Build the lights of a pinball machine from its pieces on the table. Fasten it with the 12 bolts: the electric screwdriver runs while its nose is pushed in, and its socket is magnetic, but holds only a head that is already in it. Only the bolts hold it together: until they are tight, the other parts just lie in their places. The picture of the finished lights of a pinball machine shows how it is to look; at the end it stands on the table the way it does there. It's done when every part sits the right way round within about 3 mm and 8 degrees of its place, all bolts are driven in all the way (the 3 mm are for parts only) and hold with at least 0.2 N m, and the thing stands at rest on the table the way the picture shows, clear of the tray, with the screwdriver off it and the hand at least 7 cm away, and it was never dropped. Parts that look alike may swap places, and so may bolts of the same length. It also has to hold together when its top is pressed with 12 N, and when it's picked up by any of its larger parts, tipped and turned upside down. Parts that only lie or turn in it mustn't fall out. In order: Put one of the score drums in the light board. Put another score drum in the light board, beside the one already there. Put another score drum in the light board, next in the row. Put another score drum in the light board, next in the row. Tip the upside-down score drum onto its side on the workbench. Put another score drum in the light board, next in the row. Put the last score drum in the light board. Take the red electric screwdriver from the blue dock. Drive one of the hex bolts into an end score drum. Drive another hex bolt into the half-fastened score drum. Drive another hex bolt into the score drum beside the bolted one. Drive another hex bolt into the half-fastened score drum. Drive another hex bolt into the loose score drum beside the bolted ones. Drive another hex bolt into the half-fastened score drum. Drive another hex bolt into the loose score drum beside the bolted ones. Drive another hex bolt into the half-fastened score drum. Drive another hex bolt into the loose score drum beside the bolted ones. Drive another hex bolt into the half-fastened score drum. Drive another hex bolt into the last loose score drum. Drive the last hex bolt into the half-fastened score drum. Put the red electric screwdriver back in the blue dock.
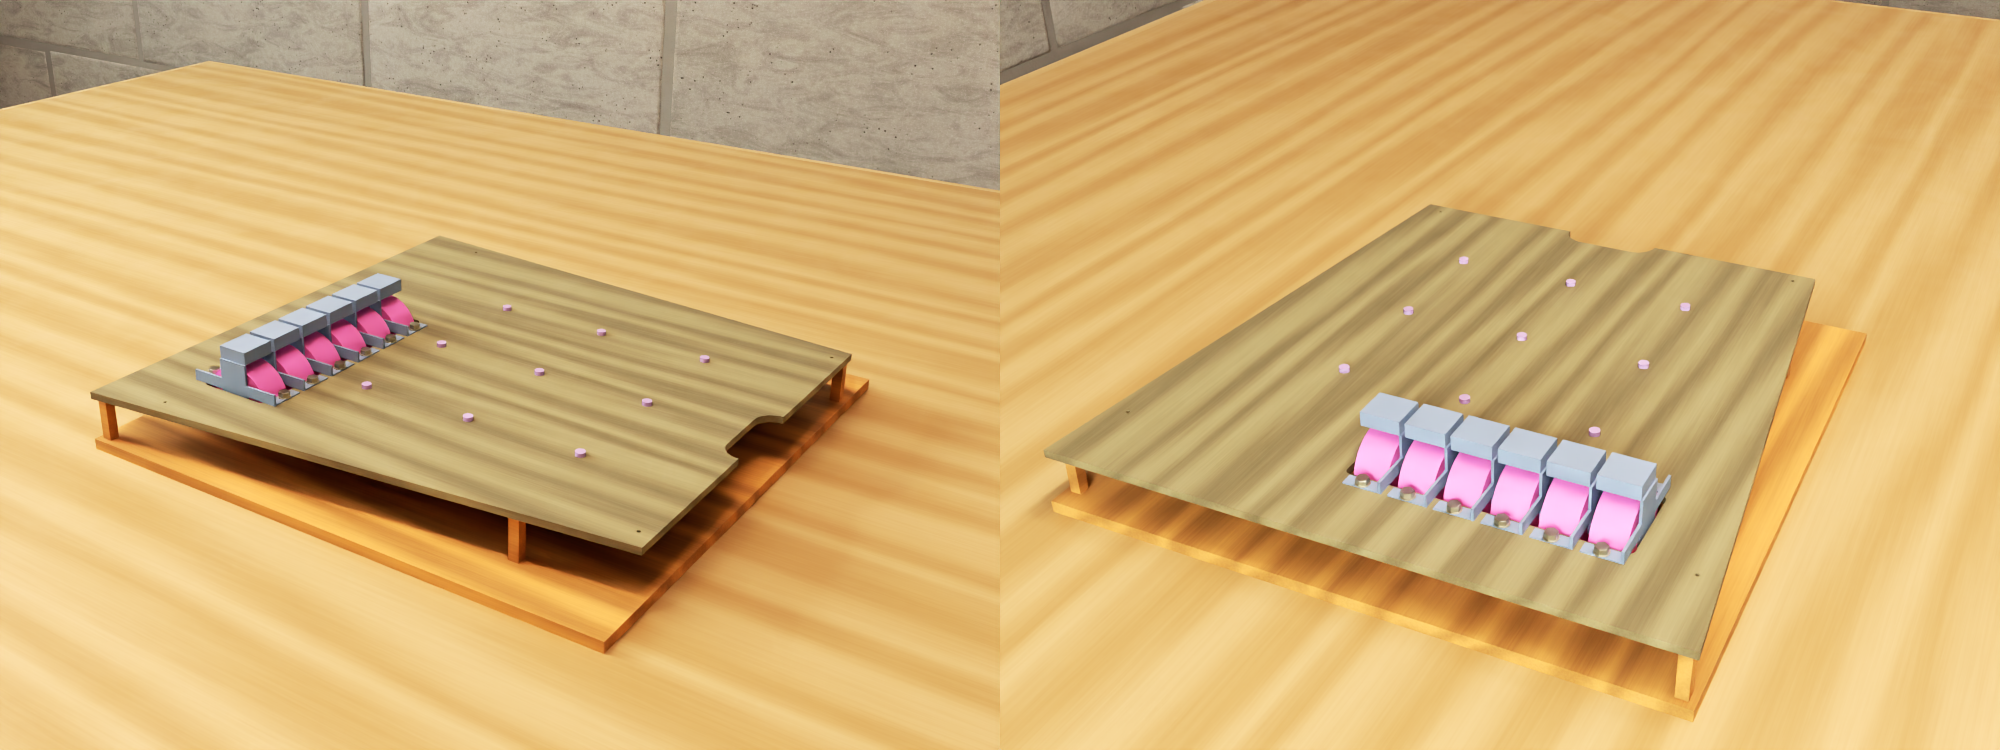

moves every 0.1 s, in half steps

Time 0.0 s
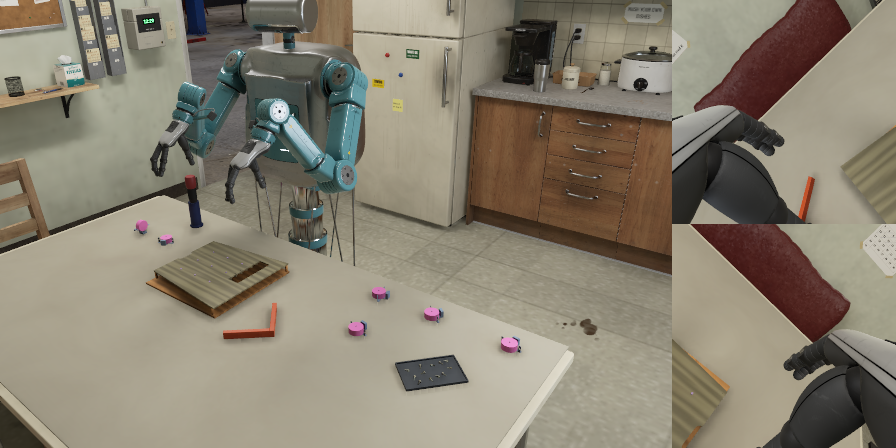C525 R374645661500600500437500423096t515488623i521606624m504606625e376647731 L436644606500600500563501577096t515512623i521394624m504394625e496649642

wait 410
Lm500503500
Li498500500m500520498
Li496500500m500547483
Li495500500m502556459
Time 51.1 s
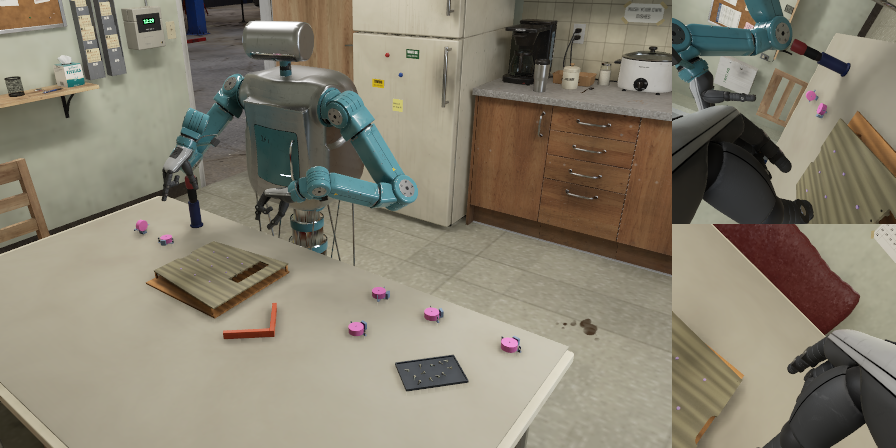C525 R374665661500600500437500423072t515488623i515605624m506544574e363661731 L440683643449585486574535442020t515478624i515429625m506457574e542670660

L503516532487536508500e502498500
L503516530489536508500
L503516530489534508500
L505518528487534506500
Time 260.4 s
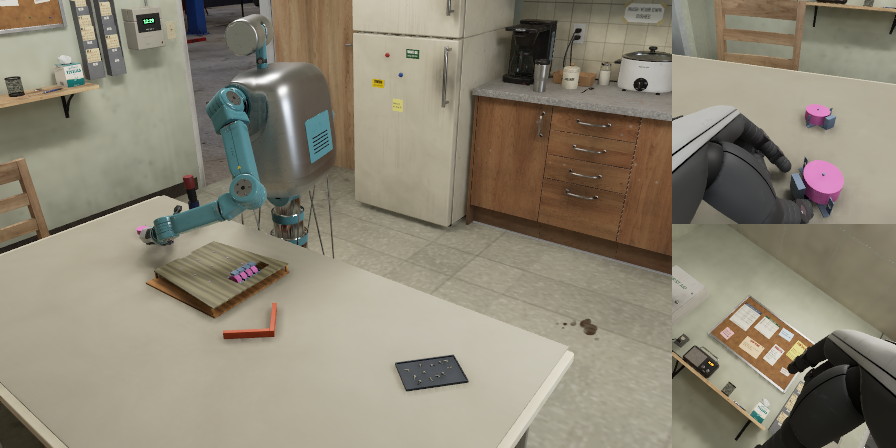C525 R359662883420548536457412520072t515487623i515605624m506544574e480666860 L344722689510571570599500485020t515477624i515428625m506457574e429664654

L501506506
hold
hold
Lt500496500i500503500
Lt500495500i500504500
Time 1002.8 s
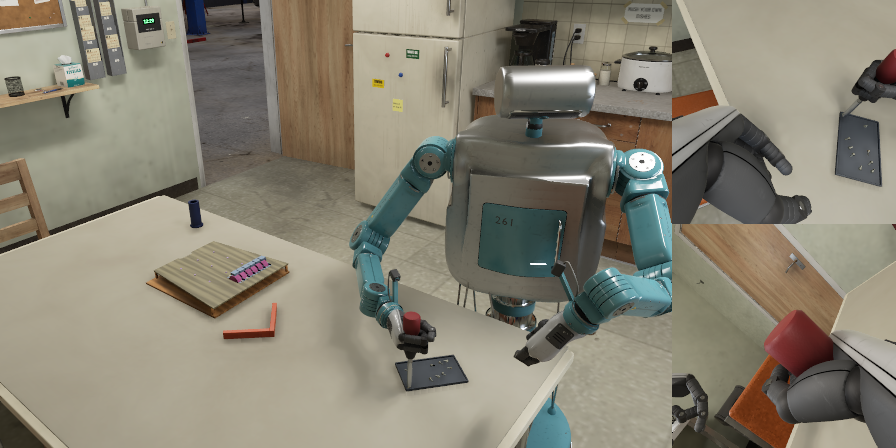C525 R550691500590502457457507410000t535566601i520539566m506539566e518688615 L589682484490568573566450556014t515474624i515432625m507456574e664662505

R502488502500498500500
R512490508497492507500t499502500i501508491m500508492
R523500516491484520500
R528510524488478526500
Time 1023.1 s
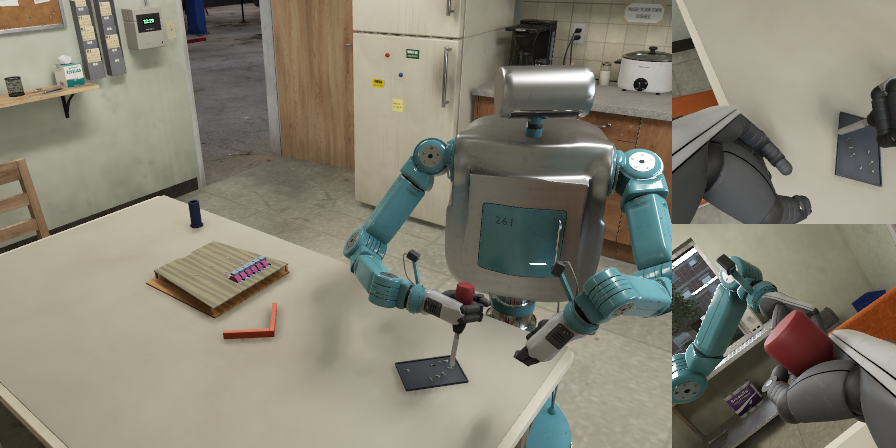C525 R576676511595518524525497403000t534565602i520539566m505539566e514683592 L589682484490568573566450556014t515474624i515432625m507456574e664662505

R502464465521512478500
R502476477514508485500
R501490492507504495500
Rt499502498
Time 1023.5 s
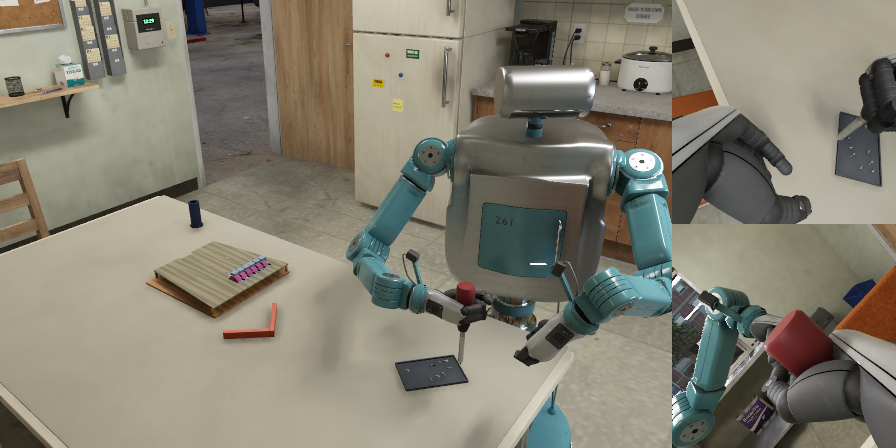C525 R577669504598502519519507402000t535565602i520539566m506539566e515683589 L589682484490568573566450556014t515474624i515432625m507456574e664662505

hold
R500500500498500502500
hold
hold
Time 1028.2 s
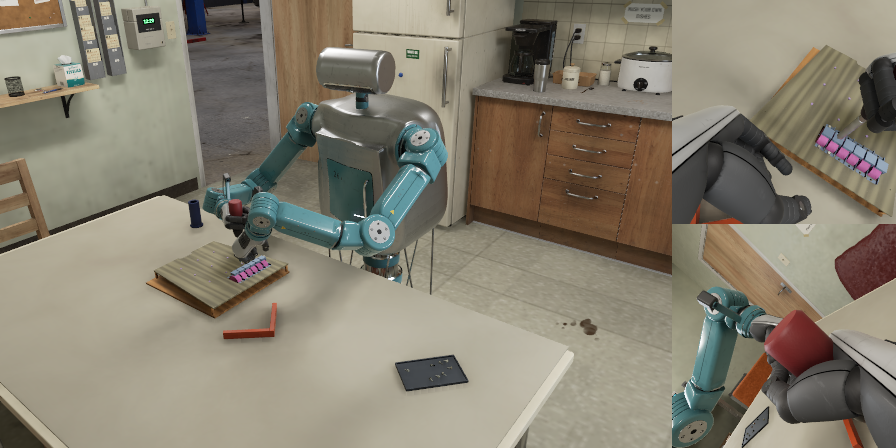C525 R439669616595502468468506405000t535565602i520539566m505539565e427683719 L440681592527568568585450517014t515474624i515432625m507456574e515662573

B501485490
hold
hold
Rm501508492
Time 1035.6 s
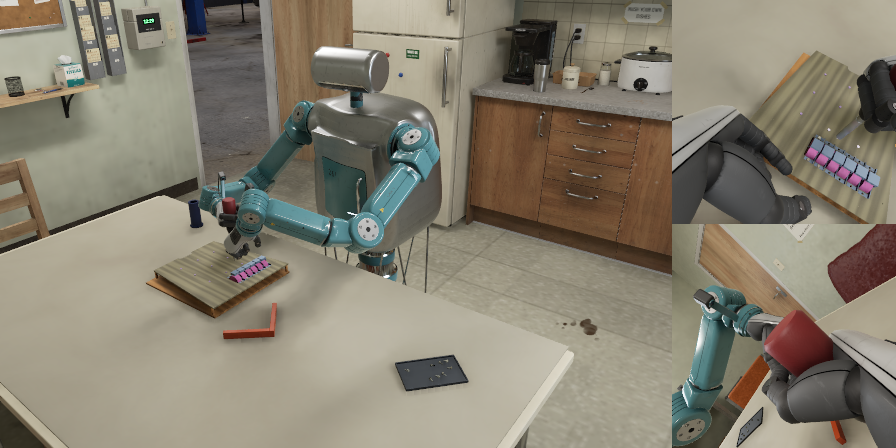C525 R434672620594502467467506406000t535565602i520539566m505539565e426683724 L436682596528568568585450515014t515474624i515432625m507456574e511662576

R495546507
R499540504
R500528500
R500516500
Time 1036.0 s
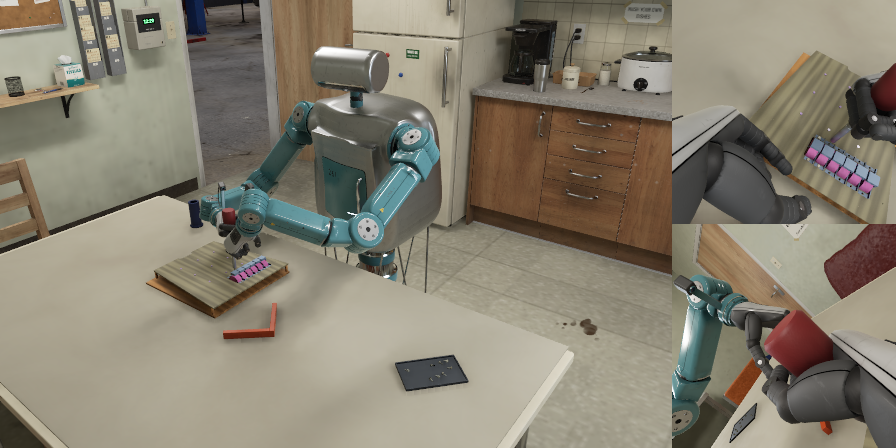C525 R433680621594502467467506406000t535565602i520539566m505539565e429685724 L436682596528568568585450515014t515474624i515432625m507456574e511662576

R500510500m499508492
R500506500
hold
Rm500508492
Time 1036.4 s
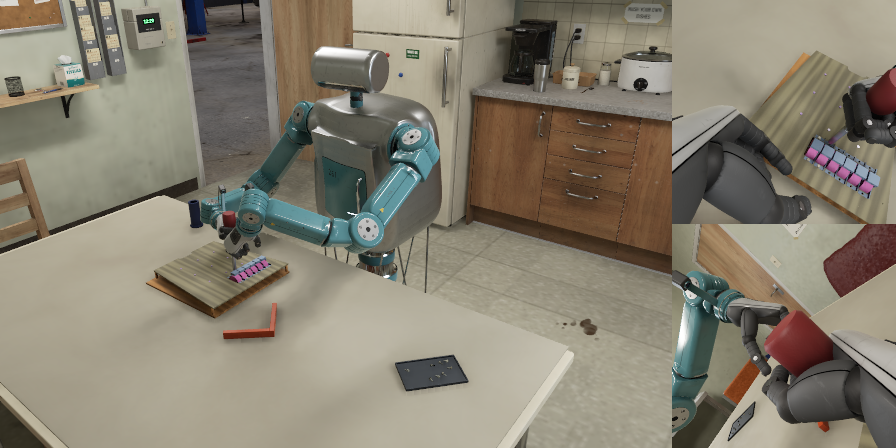C525 R433681621594502467467507406000t534565601i520539566m505539565e429686724 L436682596528568568585450515014t515474624i515432625m507456574e511662576

Rt499502498
hold
hold
Rm501508492
hold
hold
Rt499502499
hold
hold
hold
hold
hold
hold
hold
hold
Rt500502500
Rm500508492
hold
hold
Rt499502498
hold
hold
Rt499502498
hold
hold
hold
hold
hold
hold
hold
Ri501508490
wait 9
Rt500502499m499508492
hold
R500500500
R500502500m500508492
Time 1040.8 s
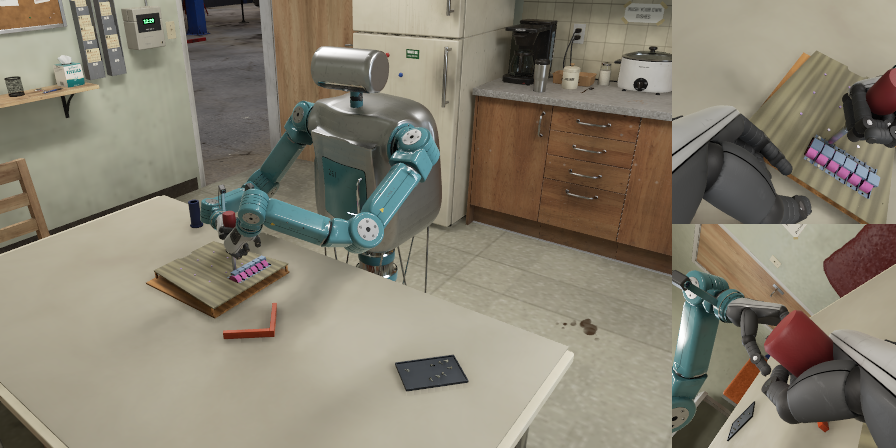C525 R433682621594502467467507406000t535565602i520539566m505539565e429686724 L436682596528568568585450515014t515474624i515432625m507456574e511662576

R500504500
Ri501508491
hold
R500500500m501508492
hold
R500502500
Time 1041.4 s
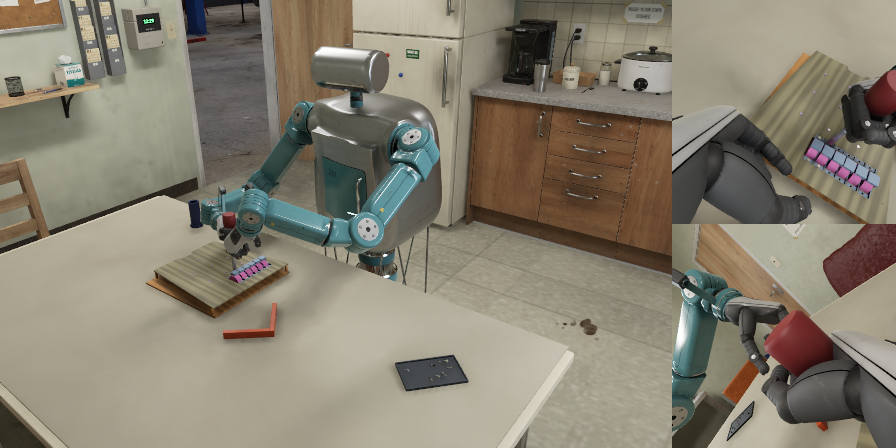C525 R433682621594502467467507406000t535565602i520539566m505539565e429686724 L436682596528568568585450515014t515474624i515432625m507456574e511662576

hold
R500500498
R500500498
hold
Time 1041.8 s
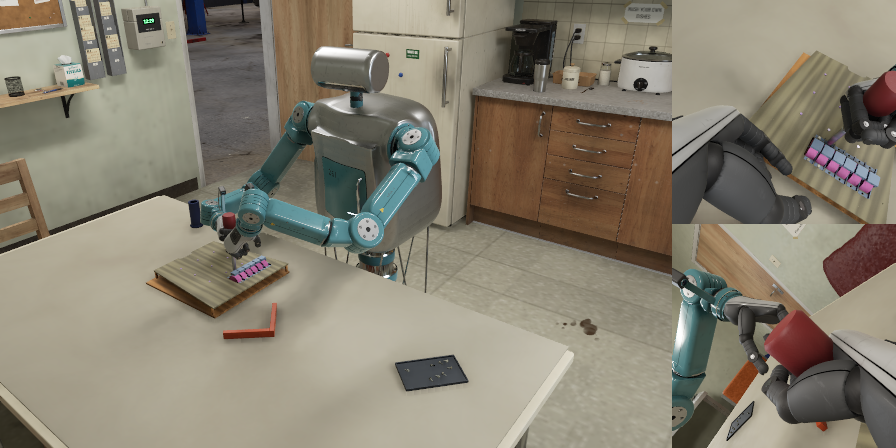C525 R433683621594502467467507406000t535565602i520539566m506539565e430686723 L436682596528568568585450515014t515474624i515432625m507456574e511662576

hold
Rt499503499
hold
hold
hold
hold
Rm500508492
hold
hold
hold
hold
hold
hold
Rt499503498i502508491
hold
hold
hold
hold
hold
Rt499502497
Ri501508491
hold
hold
Rt499502499
hold
hold
Rt499502500
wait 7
R500500500
R500502500i501509491
Rt500503498
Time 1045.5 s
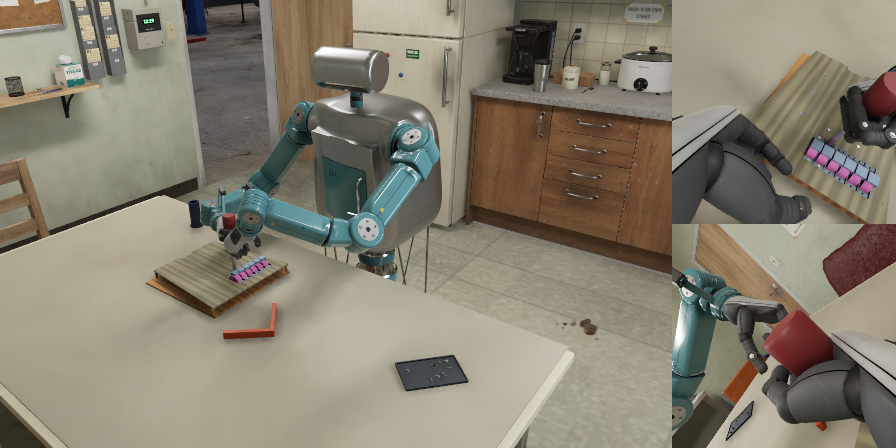C525 R433683621594502467467507406000t534565602i520539566m506539565e430686723 L436682596528568568585450515014t515474624i515432625m507456574e511662576

R500502500
hold
R500502500m499508493
Rt499502498
hold
hold
Rm500508492
hold
Ri501508491
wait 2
Rm501508492
Rt499502499
hold
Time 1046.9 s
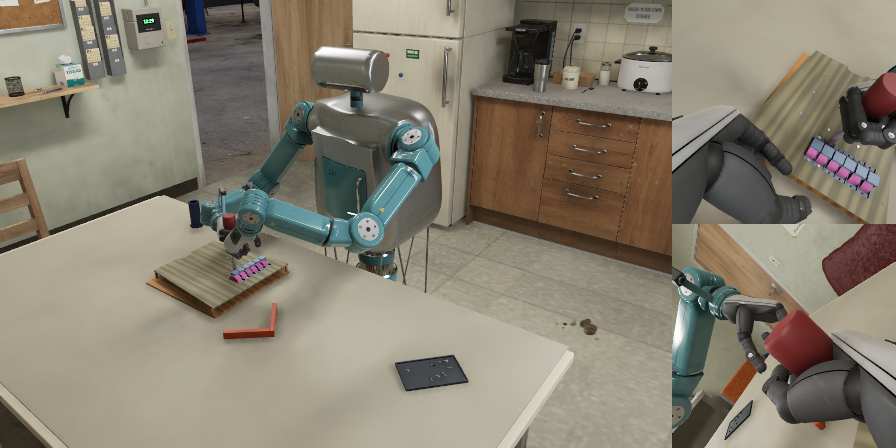C525 R433683621594503467467507406000t534565602i520539566m506539566e430686723 L436682596528568568585450515014t515474624i515432625m507456574e511662576

hold
hold
Rt499501500
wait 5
Rt500502499m499508492
Ri501508490
hold
Rt499502498
hold
hold
Rm500508492
R502502500
R502504500
R502504500
R502504500m501508492
R502506500
hold
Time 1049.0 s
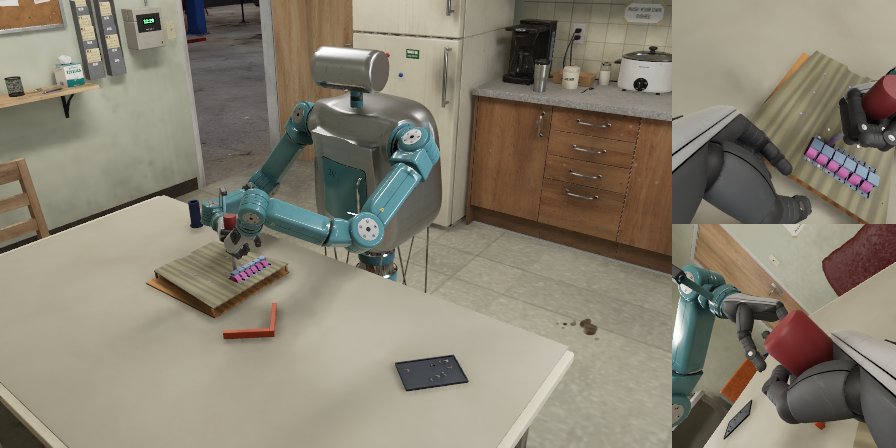C525 R434684621594503467466506406000t534565601i520539566m506539565e430686723 L436682596528568568585450515014t515474624i515432625m507456574e511662576

R502506500
hold
Rm500508492
R500506500
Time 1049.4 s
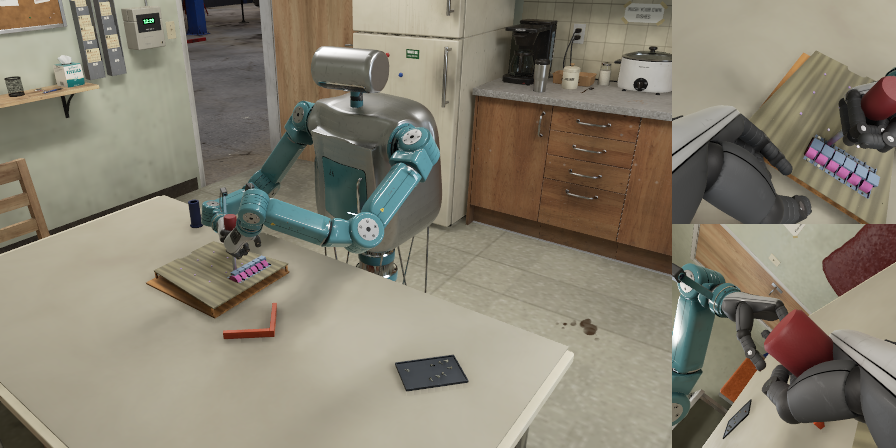C525 R434684620594504467466506406000t534565601i520539566m506539565e430686723 L436682596528568568585450515014t515474624i515432625m507456574e511662576

hold
hold
Ri501508491
hold
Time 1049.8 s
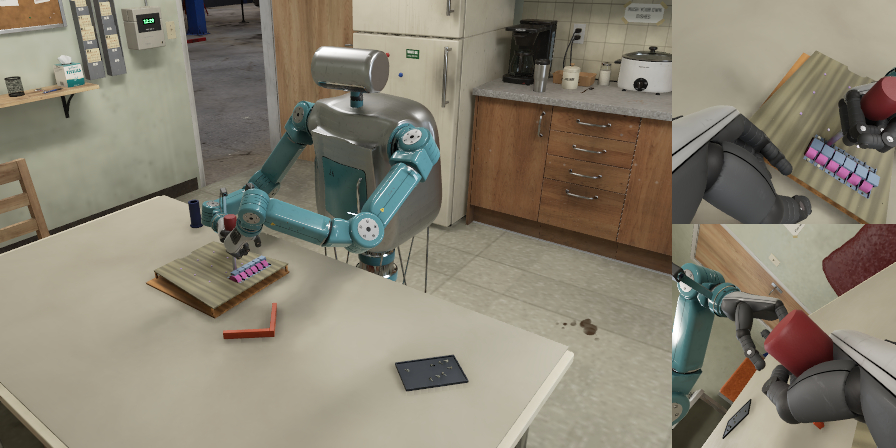C525 R434684620594504467466506406000t534565601i520539566m506539565e430686723 L436682596528568568585450515014t515474624i515432625m507456574e511662576

Rm499508492
hold
Rt500502500
hold
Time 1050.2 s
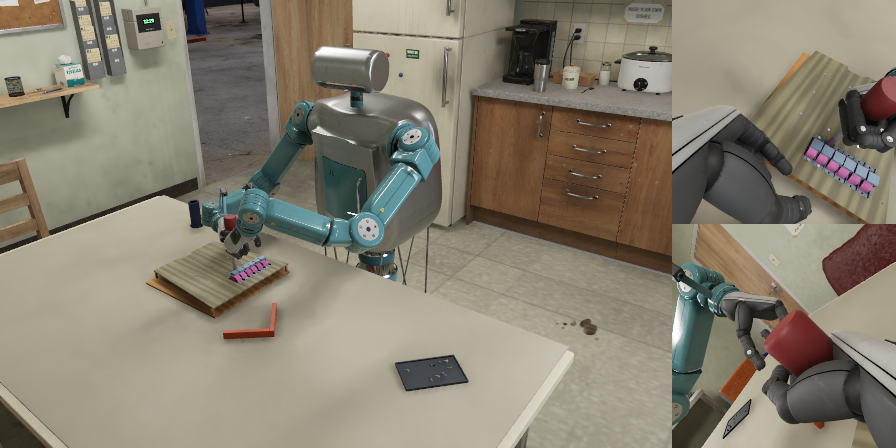C525 R434684621594504467466506406000t535565602i520539566m505539565e430686723 L436681596528568568585450515014t515474624i515432625m507456574e511662576

Rm500508492
R500506500
Rt499503498
R500506500
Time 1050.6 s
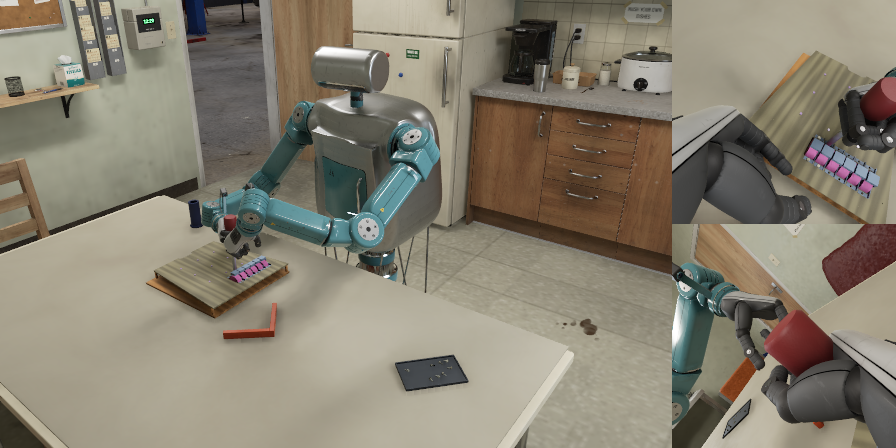C525 R434685621594504467466506406000t535565603i520539566m505539565e430686723 L436681596528568568585450515014t515474624i515432625m507456574e511662576

R500506500
hold
R500506500
Rt499503497
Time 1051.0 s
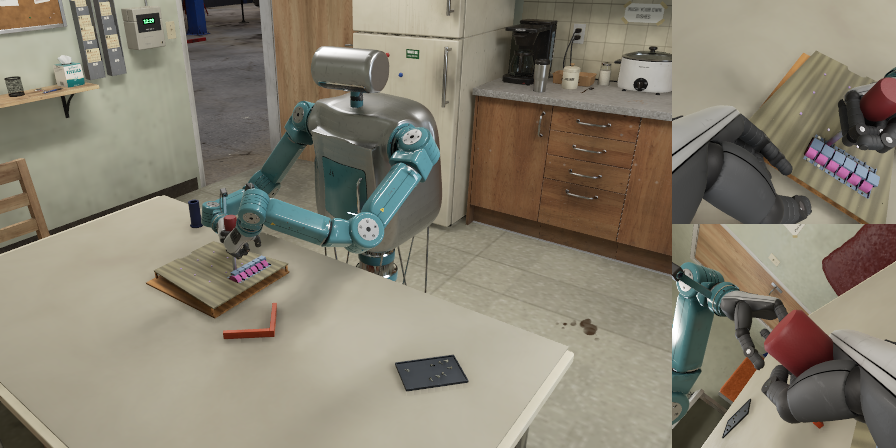C525 R434685621594504467466506406000t535565603i520539566m505539565e430686723 L436681596528568568585450515014t515474624i515432625m507456574e511662576

R500508500
Rm501508492
hold
hold
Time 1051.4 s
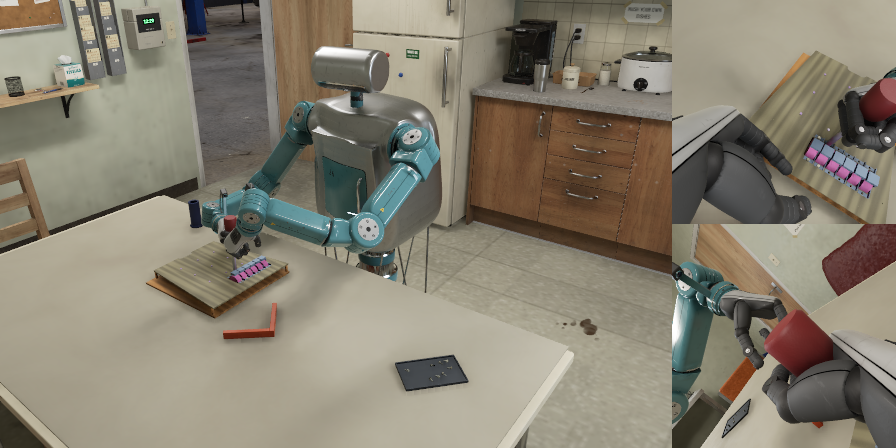C525 R434685621594504467466506406000t535566601i520539566m506539565e430686723 L436681596528568568585450515014t515474624i515432625m507456574e511662576

hold
R500506500t499502499
hold
hold
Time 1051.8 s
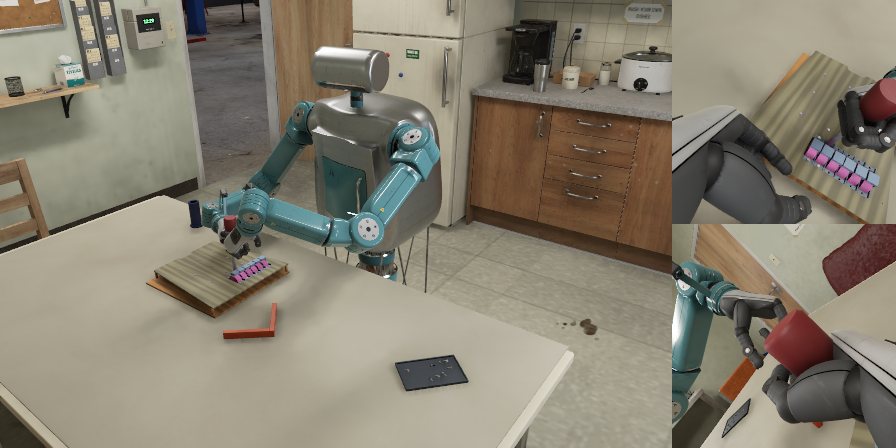C525 R434685621594504467467506406000t535566601i520539566m506538565e430686723 L436681596528568568585450515014t515474624i515432625m507456574e511662576

R502506500501500496500i501509491m499508493
R502506500
Rt499501499
hold
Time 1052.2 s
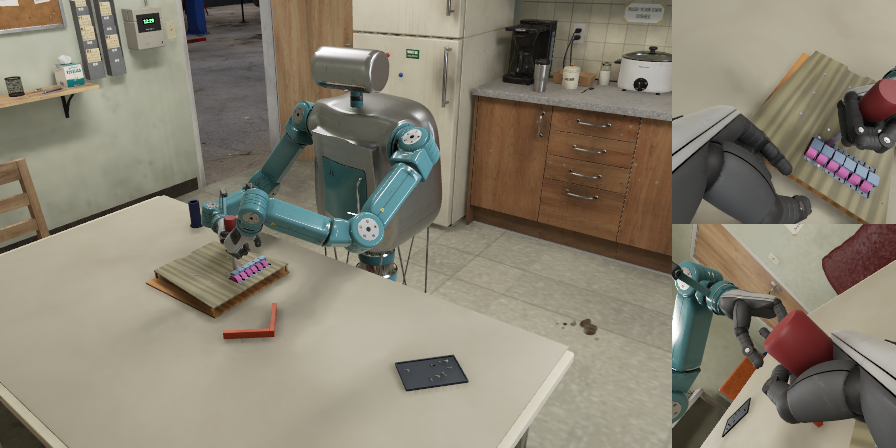C525 R434685620594504467467507406000t534565602i520539566m505539565e430686723 L436681596528568568585450515014t515474624i515432625m507456574e511662576

hold
hold
Rt500502499
hold
hold
hold
hold
hold
Rm501508493
hold
hold
hold
hold
hold
hold
Rm499508492
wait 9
Rt499502500
Rm501508492
hold
hold
Rt499503498
hold
hold
Rm500508492
Rt499503497
Rm499508492
hold
hold
hold
hold
hold
hold
Rt500502499
hold
hold
Rm500508492
hold
Rt499502499
hold
Rm501508492
hold
R500498500
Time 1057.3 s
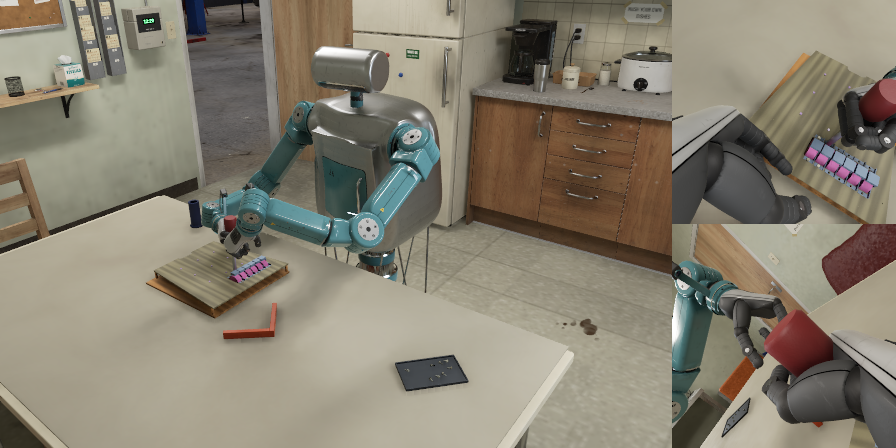C525 R434685620594504467467507406000t535565602i520539566m506539565e430686723 L436681596528568568585450515014t515474624i515432625m507456574e511662576

R500486500
R500460500
R498428502
R494426527498490500500m500508492
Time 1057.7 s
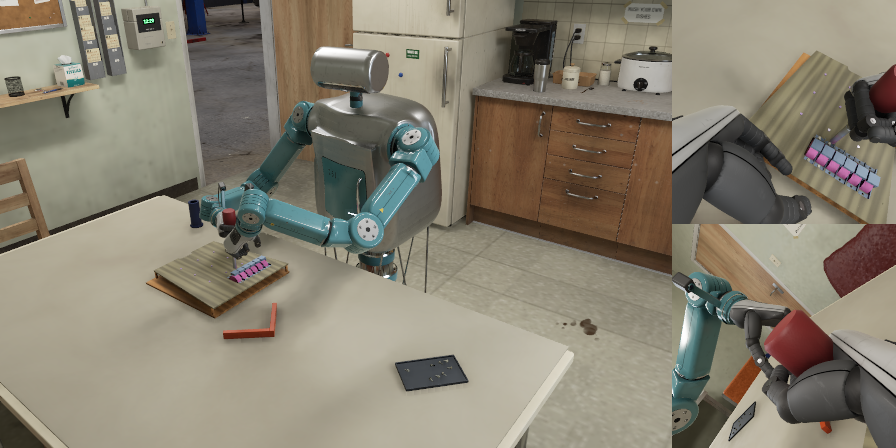C525 R434677621594503467467507406000t534565602i520539566m506539566e428685724 L436682596528568568585450515014t515474624i515432625m507456574e511662576

R488448563500480500500
R484470576500476500500
R485484569498476500500
R489492544498484500500
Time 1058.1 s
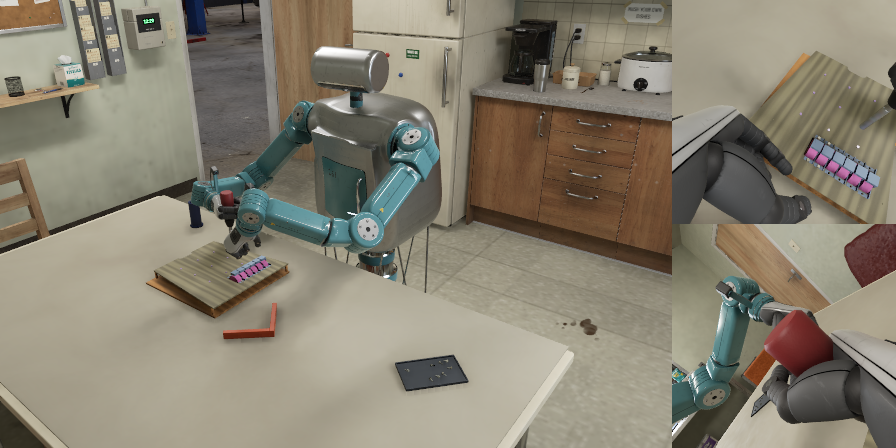C525 R431669635598502481481507402000t534565602i520539566m506539565e424680730 L436681596528568568585450515014t515474624i515432625m507456574e511662576

R495496519m499508492
hold
R500500500500498502500
hold
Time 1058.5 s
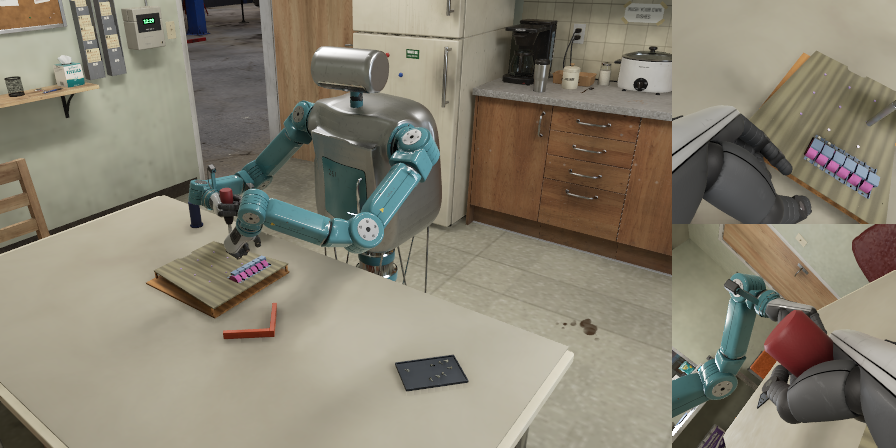C525 R431669637599502485484507401000t534565602i520539566m505539565e423680730 L436682596528568568585450515014t515474624i515432625m507456574e511662576

hold
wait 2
Rm501508492
Ri502508491 B500503502
B499512507
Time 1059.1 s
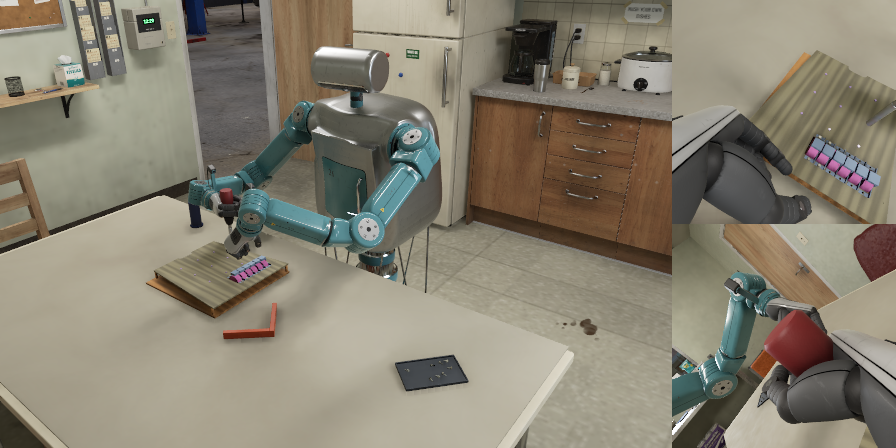C525 R431669636599502485485507401000t535565602i520539566m506539565e423680729 L437682595528568568585450516014t515474624i515432625m507456574e511662576

R502498500 B498525515
B498538523
B497548529
B496556533
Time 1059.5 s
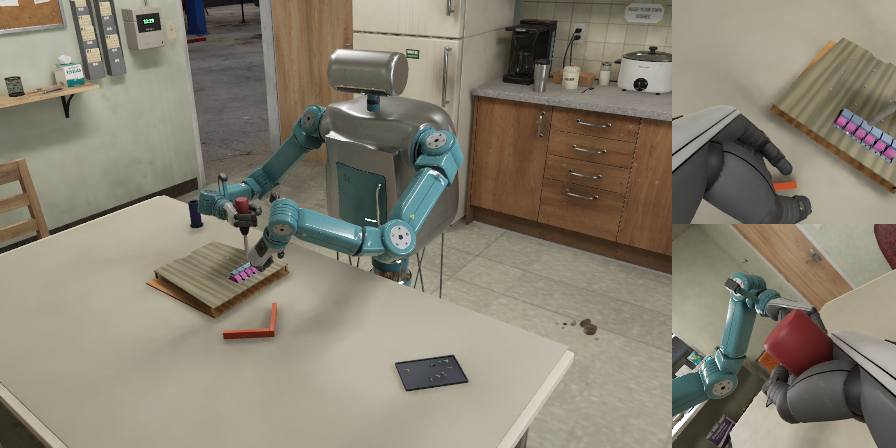C525 R448669617600502493493507400000t535565602i521539566m506539565e431680712 L457682576522568570583450522014t515474624i515432625m507456574e529662564

B495560536
B495561537
B496560536
B496555533
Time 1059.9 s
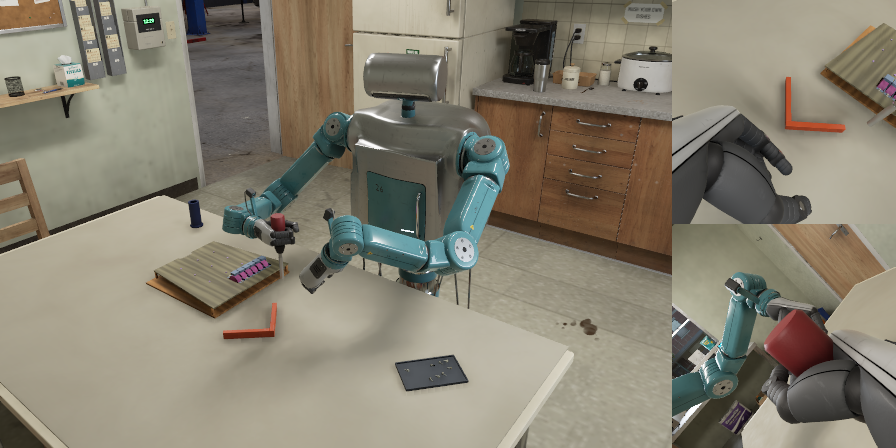C525 R476669589600502504504507400000t535565602i521539566m506539565e449680682 L490682550514568572581450531014t515474624i515432625m507456574e563662546

B496548529
Rm499508492 B497538523
Ri501509491 B498527516
B499514509
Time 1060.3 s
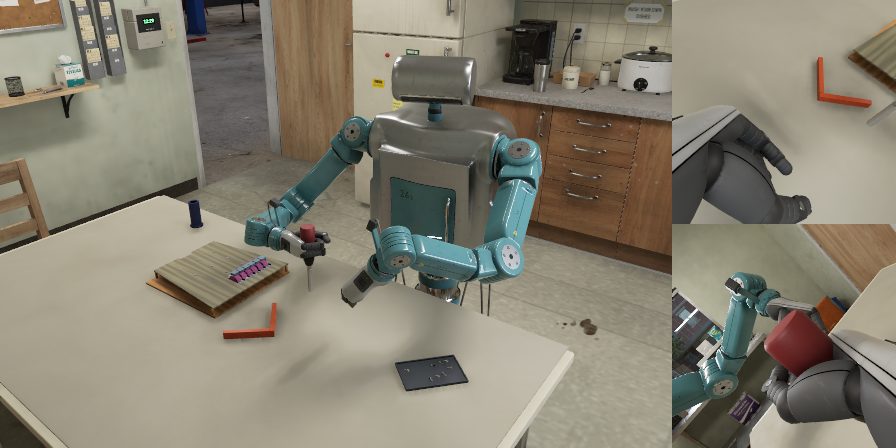C525 R494669575599503511510507401000t535565602i520539566m505539565e462680664 L510682537509568573578450536014t515474624i515432625m507456574e586662537

B501506505
Rt499501499 B503511507
B506524514
B508538523
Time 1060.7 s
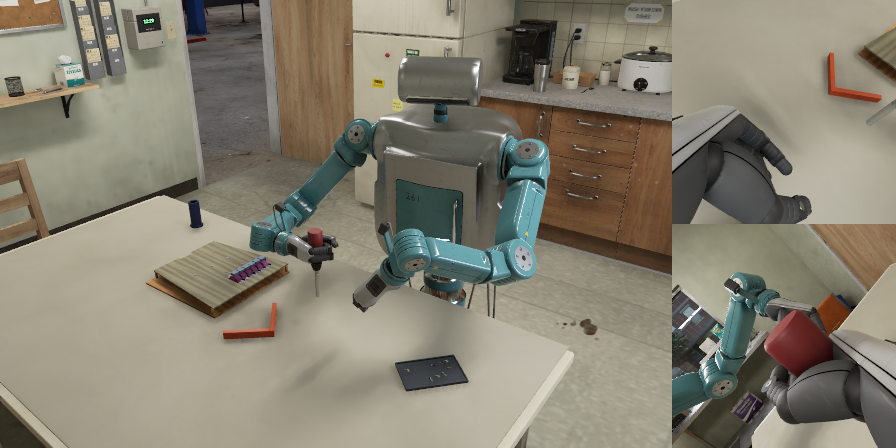C525 R500669568599502514513507401000t534565602i520539566m505539565e466680657 L518681530507568573577450539014t515474624i515432625m507456574e593662533

Rm501508492 B509548529
B510555533
B511559536
Rt499502499 B512561537
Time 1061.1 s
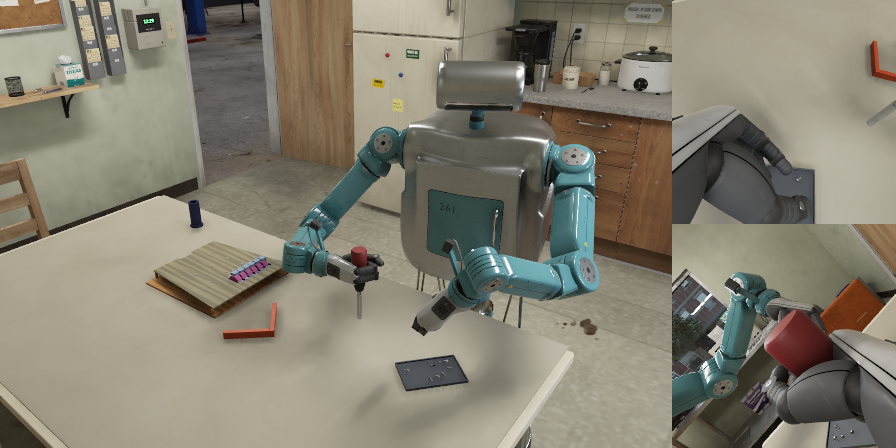C525 R528669543597502524524507403000t534565602i520539566m506539566e482680629 L549682506499568573573450547014t515474624i515432625m507456574e621662519

B512559536
B510554533
B509547529
Rt500502499 B507537523
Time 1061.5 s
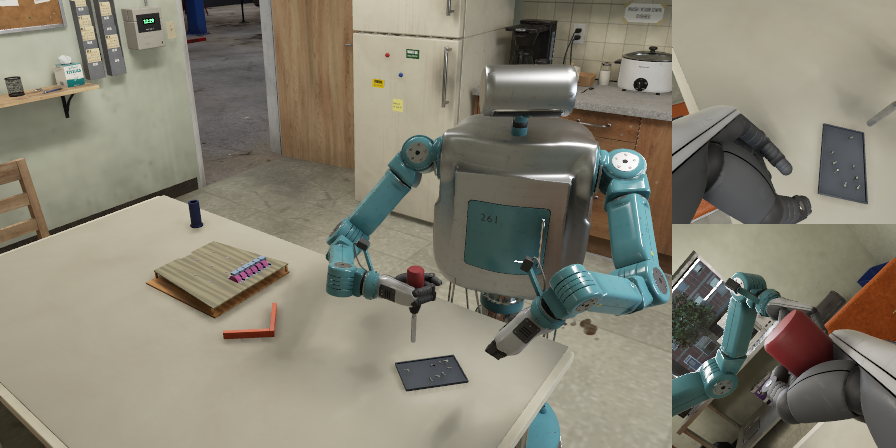C525 R555669522594502534533507406000t534565602i520539566m506539566e502680602 L580682488492568573568450554014t515474624i515432625m507456574e652662507

B505525516
B503512508
hold
hold
